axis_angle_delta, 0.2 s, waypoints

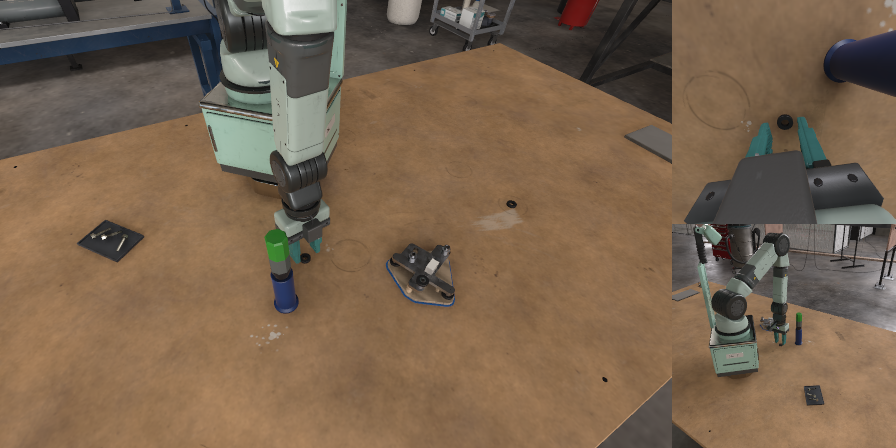R 248 151 30, 0 1 -100, 78 -63 0, 38. Camera 656 319 605, -65 -16 -75, -27 96 3

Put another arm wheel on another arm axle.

position: 0.0 0.0 -0.2
